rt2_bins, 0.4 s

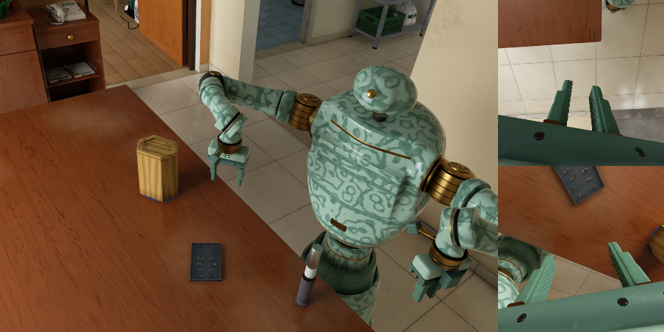R 389 -292 263, -3 -3 -100, 45 -89 1, 70. L 429 332 341, 0 0 -100, -87 49 0, 24. Base. Camera 1179 371 1133, -63 -47 -62, -65 76 9

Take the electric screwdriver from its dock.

0 130 202 131 129 126 174 94 128 128 128 128 128 128 199 128 128 128
